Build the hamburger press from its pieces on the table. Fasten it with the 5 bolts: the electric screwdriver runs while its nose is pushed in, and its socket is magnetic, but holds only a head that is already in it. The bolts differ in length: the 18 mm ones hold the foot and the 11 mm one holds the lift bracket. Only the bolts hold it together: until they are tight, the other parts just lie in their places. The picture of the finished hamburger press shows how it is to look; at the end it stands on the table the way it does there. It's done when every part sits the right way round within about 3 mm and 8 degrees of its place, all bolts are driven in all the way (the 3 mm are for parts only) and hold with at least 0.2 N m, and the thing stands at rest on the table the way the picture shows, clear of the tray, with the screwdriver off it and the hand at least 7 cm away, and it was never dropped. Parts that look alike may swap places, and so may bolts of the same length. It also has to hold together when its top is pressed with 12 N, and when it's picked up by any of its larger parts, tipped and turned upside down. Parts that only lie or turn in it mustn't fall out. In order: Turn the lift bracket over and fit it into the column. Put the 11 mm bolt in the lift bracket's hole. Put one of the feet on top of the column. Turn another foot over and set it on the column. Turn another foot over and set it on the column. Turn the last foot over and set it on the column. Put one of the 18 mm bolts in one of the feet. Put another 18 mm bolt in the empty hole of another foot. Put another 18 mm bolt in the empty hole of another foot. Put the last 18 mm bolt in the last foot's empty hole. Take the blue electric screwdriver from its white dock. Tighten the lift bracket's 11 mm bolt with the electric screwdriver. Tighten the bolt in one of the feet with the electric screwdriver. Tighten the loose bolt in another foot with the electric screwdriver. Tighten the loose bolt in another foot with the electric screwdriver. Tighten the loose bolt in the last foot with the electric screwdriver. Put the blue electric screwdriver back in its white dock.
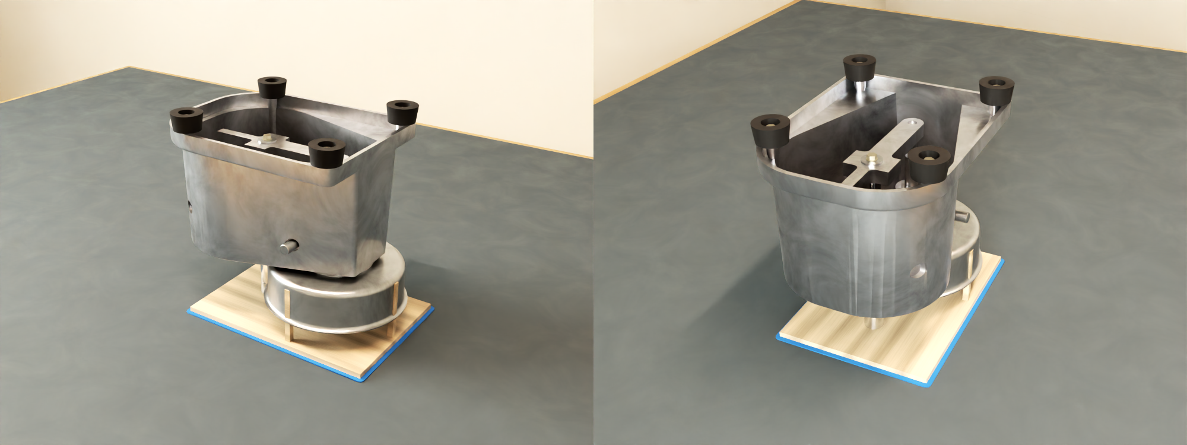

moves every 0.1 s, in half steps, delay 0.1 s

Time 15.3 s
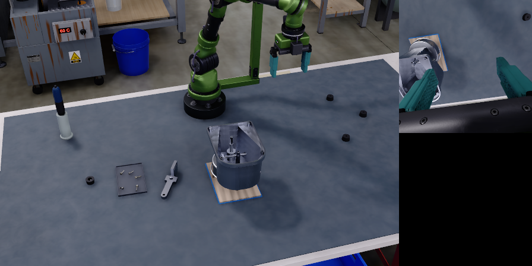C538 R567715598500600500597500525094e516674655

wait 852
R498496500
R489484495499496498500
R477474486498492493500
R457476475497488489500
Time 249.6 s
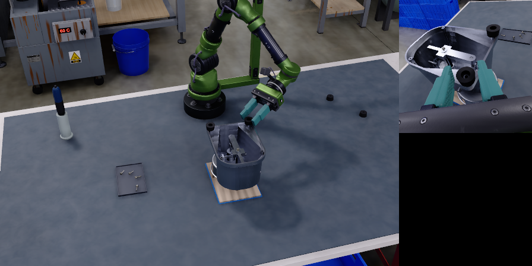C538 R535749583435539435430501571039e523676653

R532450495505502489500
R559460494508502483500
R584474494509504480500
R599488498510504478500
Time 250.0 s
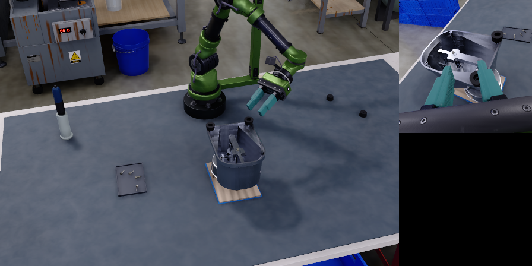C538 R542740582437546437431504572039e522675655

R606496503510504478500
R608504512510504478500
R608510520510504478507
R607516526510504478500
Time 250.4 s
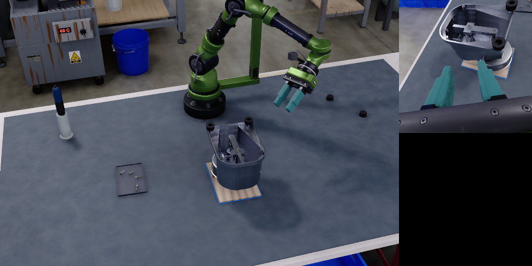C538 R564738583444561444435509575039e531680650

R606518528510504478500
R603520533510504478500
R598524538512506478500
R592526543512506478500
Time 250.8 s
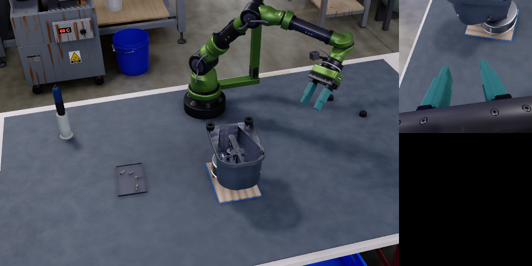C538 R588742590453573451440514579046e544689647

R591528549512506478500
R588528554512506478500
R584528560512506478500
R581528563512508478500
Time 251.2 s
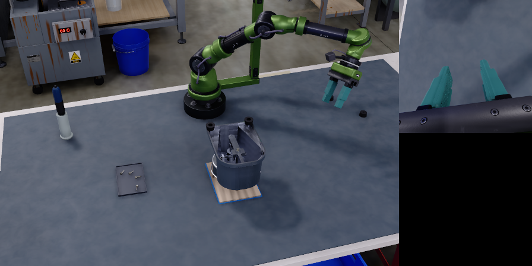C538 R608748601463584461446515583046e555699647

R581532563512508478500
R581538563513508479500
R578544567513508479500
R573544571513508479500
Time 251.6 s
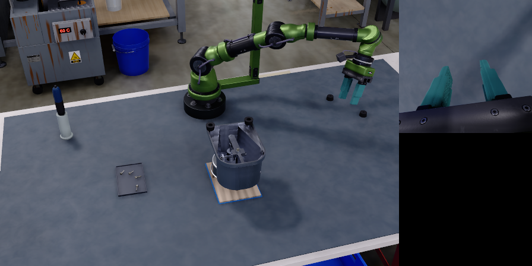C538 R625755615475593471454515588046e565711651

R568540574513508479500
R564540575515508479500
R558542576515508481500
R554548575515508481500e509516515
